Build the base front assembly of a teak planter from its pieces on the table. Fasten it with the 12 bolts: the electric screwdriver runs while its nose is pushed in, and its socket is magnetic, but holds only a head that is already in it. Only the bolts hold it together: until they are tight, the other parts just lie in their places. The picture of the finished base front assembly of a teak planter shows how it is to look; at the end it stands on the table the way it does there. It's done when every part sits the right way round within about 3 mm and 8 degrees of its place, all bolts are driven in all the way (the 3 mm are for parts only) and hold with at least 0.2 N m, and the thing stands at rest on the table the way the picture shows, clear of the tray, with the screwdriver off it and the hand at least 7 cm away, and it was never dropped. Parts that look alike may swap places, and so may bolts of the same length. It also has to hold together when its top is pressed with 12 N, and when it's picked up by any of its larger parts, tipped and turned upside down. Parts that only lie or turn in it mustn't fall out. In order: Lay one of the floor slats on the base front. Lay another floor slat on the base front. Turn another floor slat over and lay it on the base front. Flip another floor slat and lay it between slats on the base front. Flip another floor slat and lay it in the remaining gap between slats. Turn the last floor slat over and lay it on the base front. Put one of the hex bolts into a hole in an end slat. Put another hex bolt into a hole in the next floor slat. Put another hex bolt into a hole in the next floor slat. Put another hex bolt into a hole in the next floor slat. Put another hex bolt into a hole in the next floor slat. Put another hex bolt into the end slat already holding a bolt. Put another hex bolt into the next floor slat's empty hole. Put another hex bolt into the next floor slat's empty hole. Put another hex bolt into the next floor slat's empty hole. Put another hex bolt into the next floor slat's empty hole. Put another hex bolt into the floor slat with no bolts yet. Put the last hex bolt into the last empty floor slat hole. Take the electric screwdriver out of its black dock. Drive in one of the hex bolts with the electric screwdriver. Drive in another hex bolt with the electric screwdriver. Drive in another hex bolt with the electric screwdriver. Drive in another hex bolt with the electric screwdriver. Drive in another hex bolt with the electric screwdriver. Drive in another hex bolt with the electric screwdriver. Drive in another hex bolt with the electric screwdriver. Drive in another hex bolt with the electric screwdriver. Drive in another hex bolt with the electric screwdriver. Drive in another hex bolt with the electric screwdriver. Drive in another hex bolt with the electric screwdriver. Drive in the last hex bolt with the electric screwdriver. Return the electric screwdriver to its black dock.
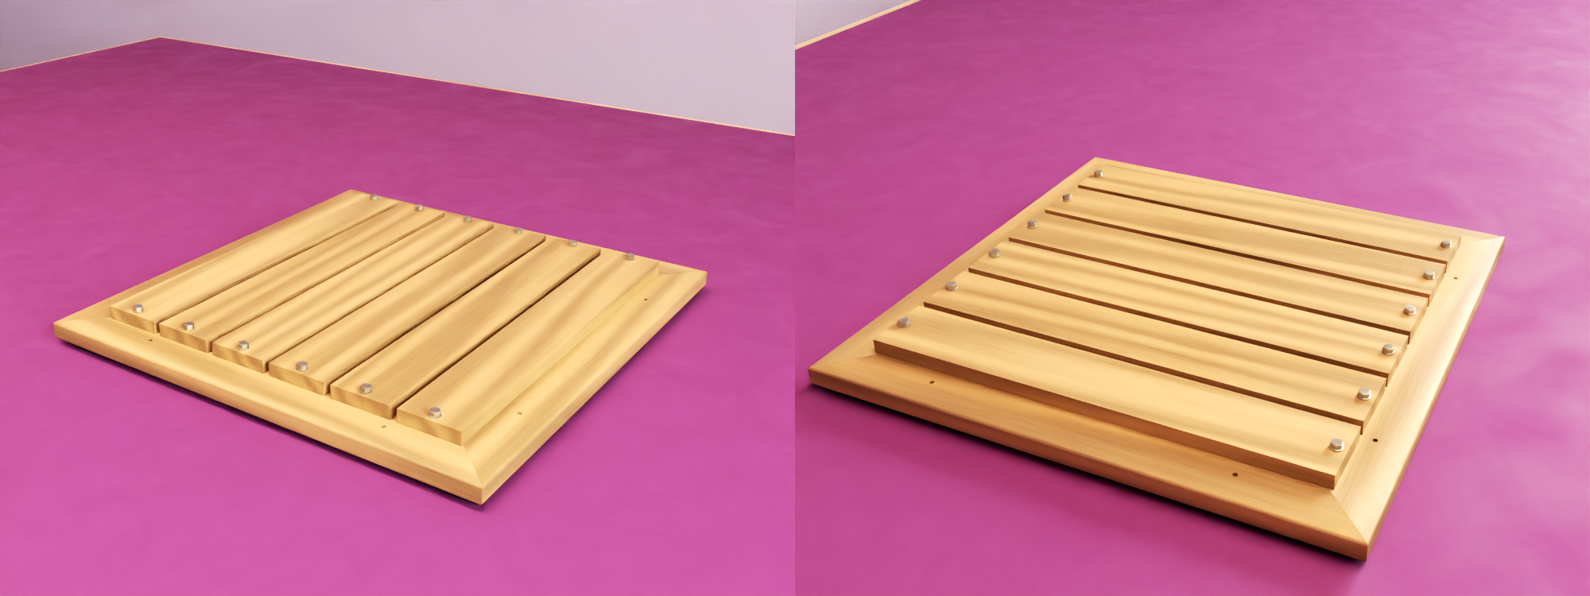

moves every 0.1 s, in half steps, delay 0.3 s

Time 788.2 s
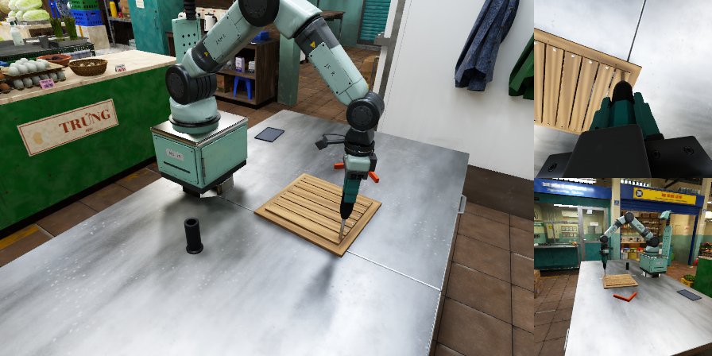C531 R557617422500600500488500401032e501507452

hold
R499510502
hold
hold
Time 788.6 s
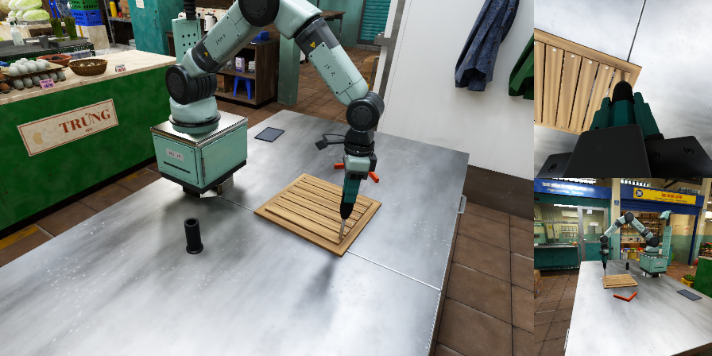C531 R557617422500600500488500401032e501507452

hold
hold
R500510500
hold
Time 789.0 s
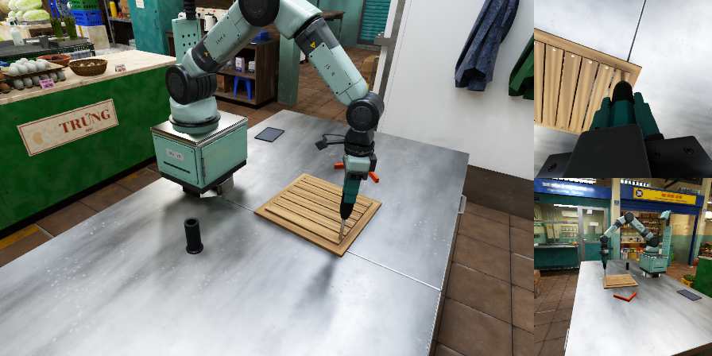C531 R557618422500600500488500401032e501507452

R499510502
hold
hold
hold
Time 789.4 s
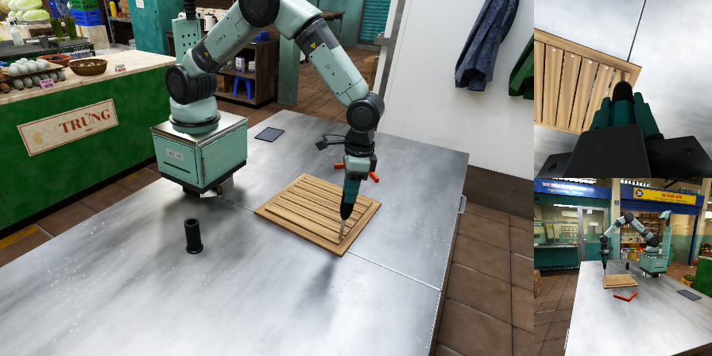C531 R557618422500600500488500401032e501508452

hold
R500510500
hold
R499510502
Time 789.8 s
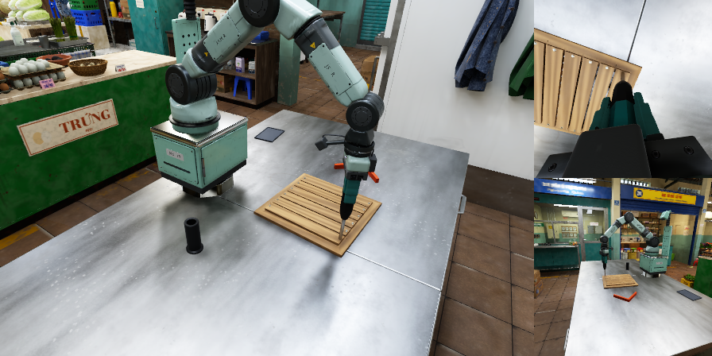C531 R557618422500600500488500401032e501507452

hold
hold
hold
hold
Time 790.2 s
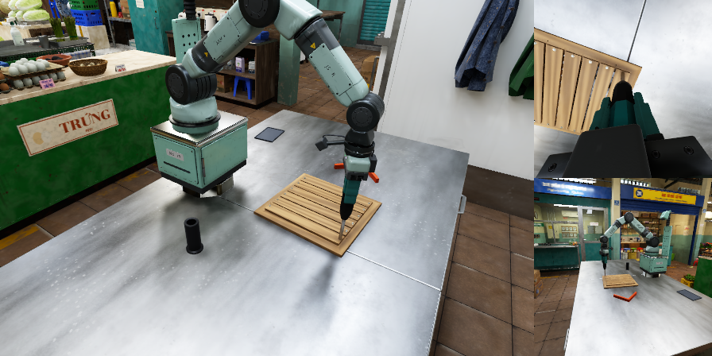C531 R557618422500600500489500401032e501508452

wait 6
Re508504506
hold
hold
hold
